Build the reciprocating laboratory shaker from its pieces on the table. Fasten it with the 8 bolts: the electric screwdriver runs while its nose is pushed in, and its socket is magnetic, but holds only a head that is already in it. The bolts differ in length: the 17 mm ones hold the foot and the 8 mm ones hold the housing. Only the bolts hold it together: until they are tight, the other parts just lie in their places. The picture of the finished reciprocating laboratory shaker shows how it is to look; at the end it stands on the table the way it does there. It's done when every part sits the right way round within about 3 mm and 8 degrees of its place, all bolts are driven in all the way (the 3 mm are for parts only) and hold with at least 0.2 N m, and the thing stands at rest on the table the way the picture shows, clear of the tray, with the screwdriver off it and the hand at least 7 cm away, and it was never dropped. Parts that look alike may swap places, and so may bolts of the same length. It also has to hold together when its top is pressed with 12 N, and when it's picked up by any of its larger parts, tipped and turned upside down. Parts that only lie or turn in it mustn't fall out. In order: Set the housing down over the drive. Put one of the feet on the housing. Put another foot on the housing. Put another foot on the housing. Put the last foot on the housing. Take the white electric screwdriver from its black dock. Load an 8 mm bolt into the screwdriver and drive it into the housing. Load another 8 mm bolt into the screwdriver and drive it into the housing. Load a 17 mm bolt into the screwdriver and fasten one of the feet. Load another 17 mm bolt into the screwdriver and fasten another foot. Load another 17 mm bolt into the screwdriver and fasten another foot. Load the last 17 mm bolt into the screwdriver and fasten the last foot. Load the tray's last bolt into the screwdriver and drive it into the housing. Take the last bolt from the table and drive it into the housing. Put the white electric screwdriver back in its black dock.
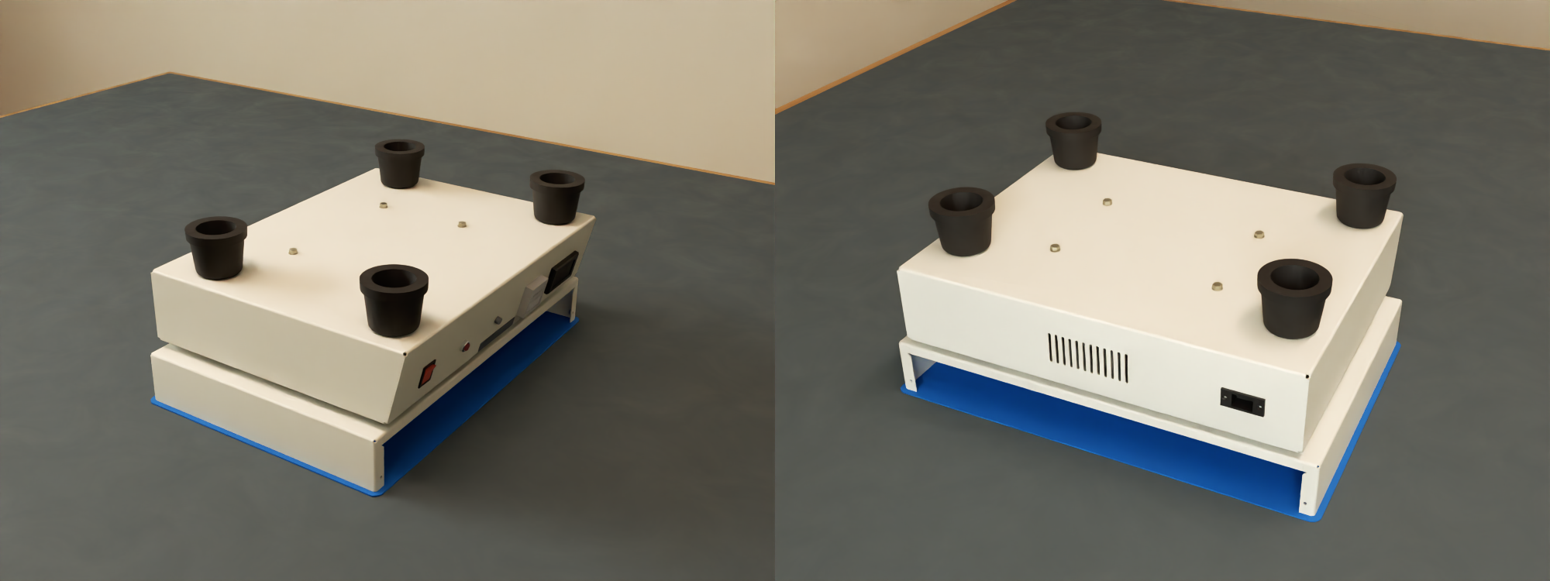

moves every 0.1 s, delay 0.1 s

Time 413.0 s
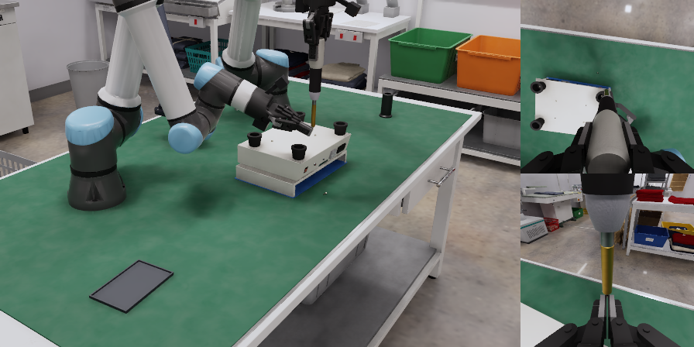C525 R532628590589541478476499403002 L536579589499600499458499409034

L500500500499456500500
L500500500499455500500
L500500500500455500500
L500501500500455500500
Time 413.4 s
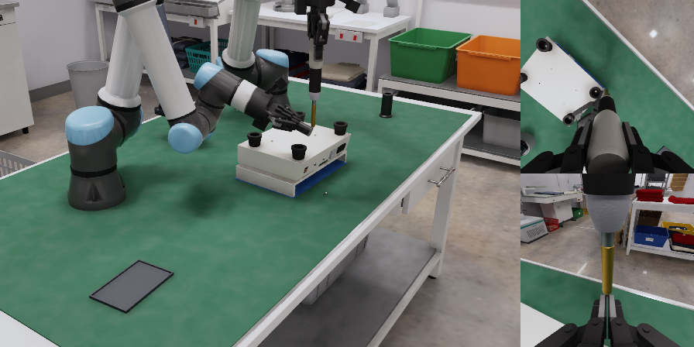C525 R532628590589541478476499403001 L535579589500600499522499402034

L500501500500463500500
L499501500500485500500
L499501500500501500500
L500501500500504500500
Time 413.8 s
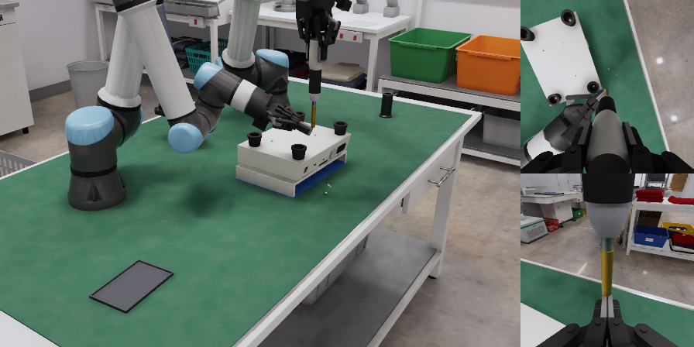C525 R532628590589540478476499403000 L535580589501600499558499418034

L500501500500503500500
hold
hold
hold
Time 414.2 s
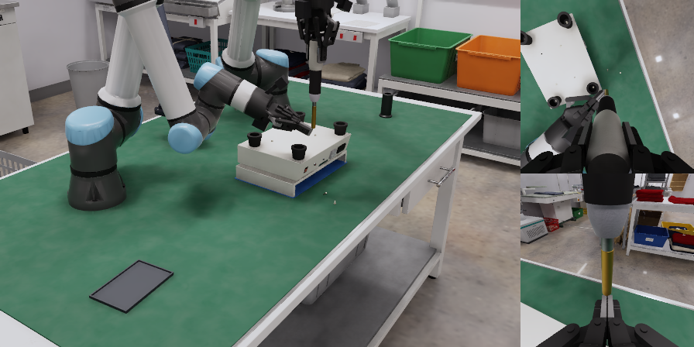C525 R532628590589541478476499403000 L535580589502600499555498416034

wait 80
L500499500
L500497501
L502494504500502501500
R499500500 L505491509500505501500
R496498500 L508491516500509500500
R501500500 L498501497500498500500
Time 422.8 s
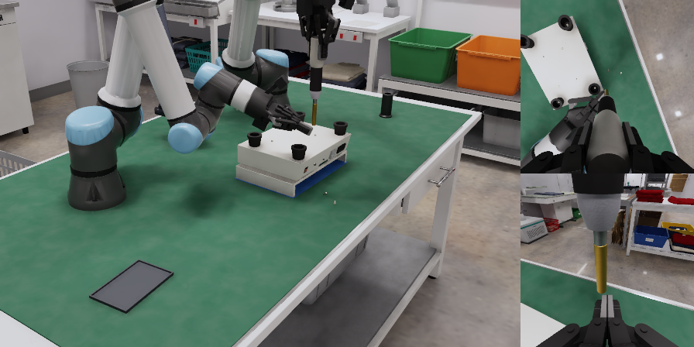C525 R532628590589540478476499403000 L536579591501600499552499414034

R503501500
hold
L500496500
hold
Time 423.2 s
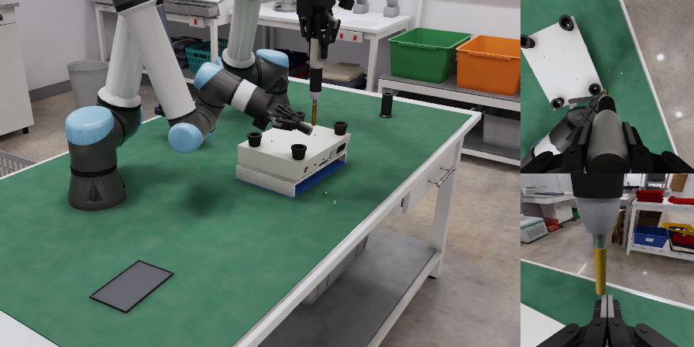C525 R532628590589540478476499403000 L536579591501600499553499415034

hold
L502497503500502499500
R499500500501500500500 L505495509500505499500
R494498501 L510492519500509499500
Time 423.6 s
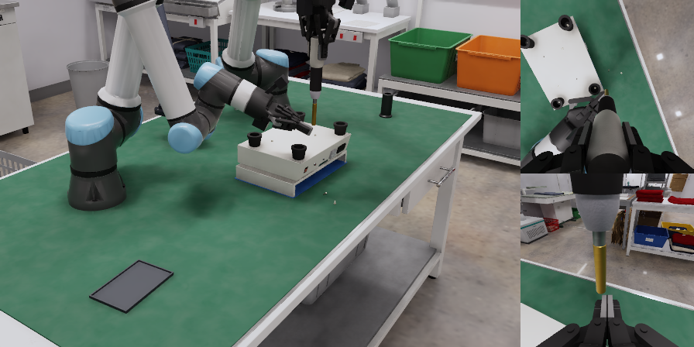C525 R532628590589540478476499403000 L536579591501600499552499415034

R490496502501500500500 L515492528500514500500
R487495503504500501500 L519494536500518500500
R488497502508501502514 L521496541501521500500
R493502500515502503500 L522496543501521500500
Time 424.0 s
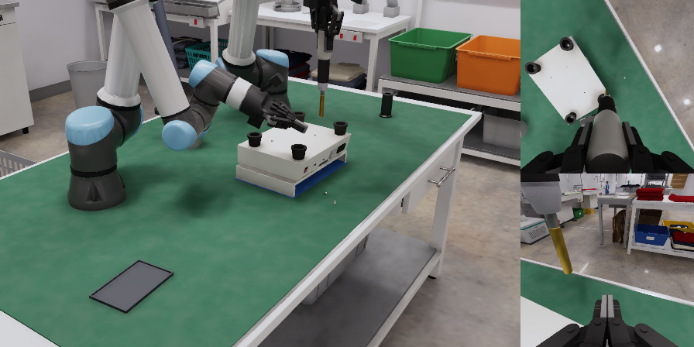C525 R528627591588542479476503403000 L542577603501600499534498406034

R500508498522503505500 L523497542501521500500
R507514496529504507500 L523497542500522500500
R512517495533505509500 L523497543501522500500
R513518493534507510500 L523496543501521500500
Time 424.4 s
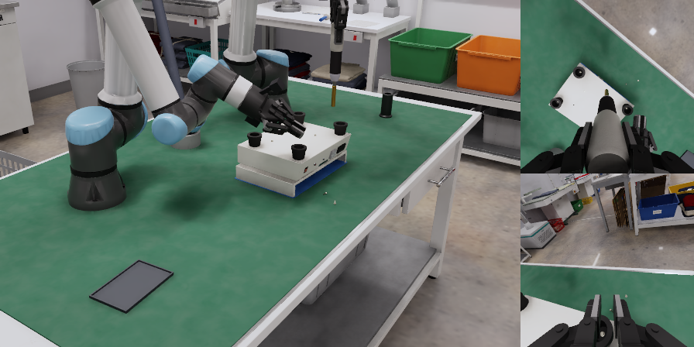C525 R528630590584553490470531410014 L552576622500600498501498400034

R514519492535508512500 L523497542501521500500
R514519493534508513500 L518497536501518500500
R514520493533509514500 L514498529501515499500
R514519493532510515500 L510498520500511499500
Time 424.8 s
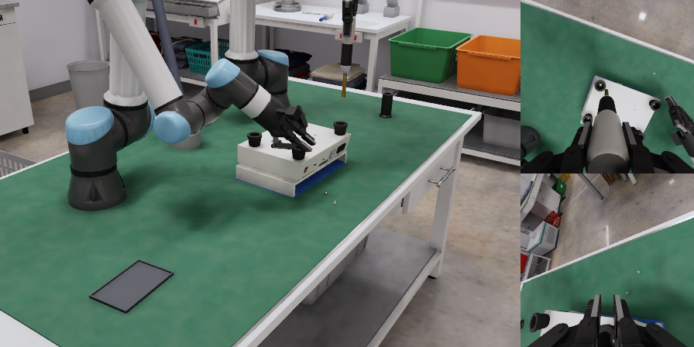C525 R534638588574567512452564441014 L562575639499600498470498405034

R514519493531510516500 L507498512500506500500
R514519493531510518500 L503498505501503500500
R514518493530510519500
R514518493529511520500
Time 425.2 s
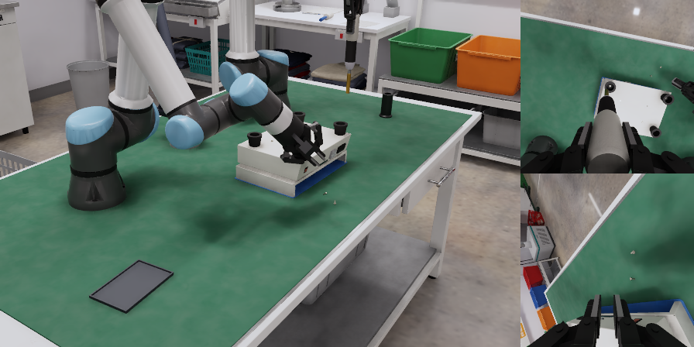C525 R540647585560572535428567483014 L565575646499600498459498409034

R514518493528511522500
R514519492527510523500
R513518493525509523500 L500499501
R511516494521508521500
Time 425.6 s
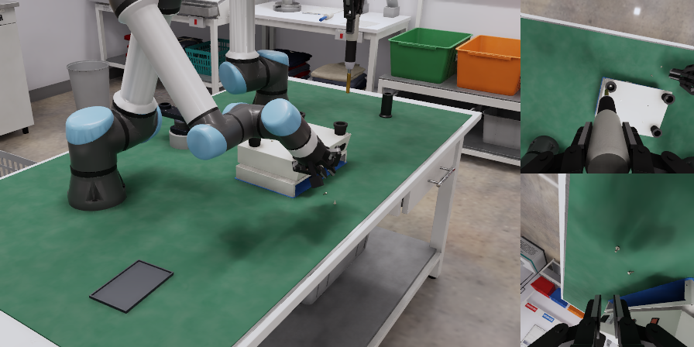C525 R546655582543570557410539521014 L565575646500600499459499409034

R509513495517507518500 L500499500
R506509496512505513500
R504505497508503509500
R502502499
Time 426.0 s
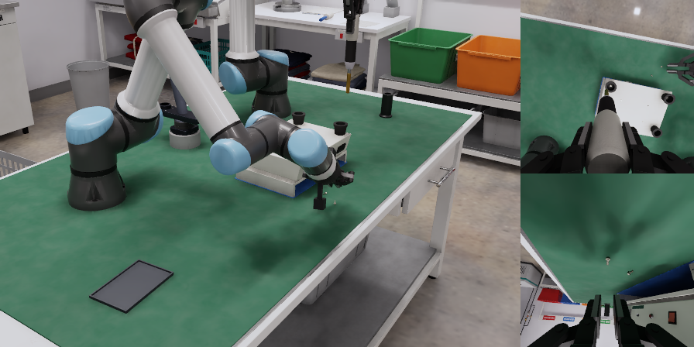C525 R550660580532563571407505536014 L565575646499600499459499409034

hold
R500500500
hold
hold
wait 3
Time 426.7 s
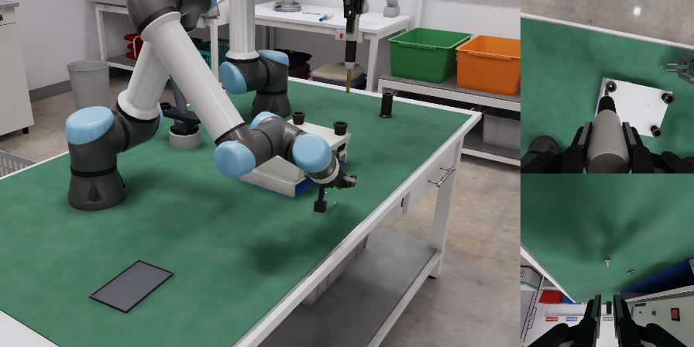C525 R551661580530562573407501538014 L565575646499600499459499409034

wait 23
R500501500
R500504500
R500508500
R500513501
R500516501
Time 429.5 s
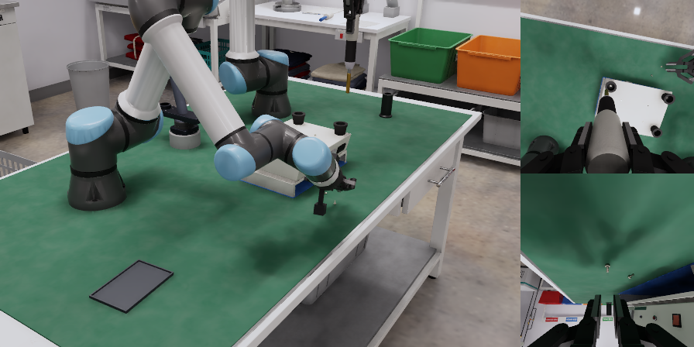C525 R551663580530562573407501537014 L565575646499600499459499409034

R500514501
R500511501
R500508501
R500506500
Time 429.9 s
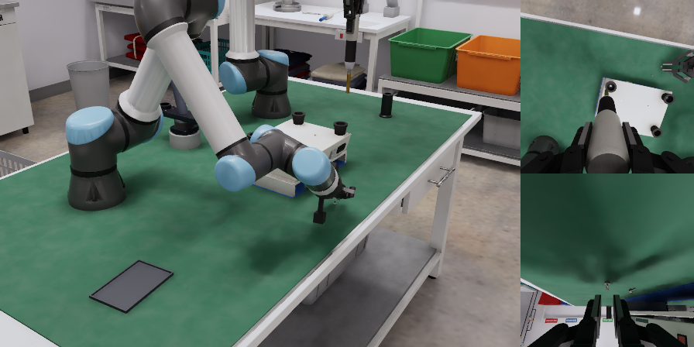C525 R551669580530562573407501537014 L565575646499600499459499409034

R500504500
R500503500
hold
hold
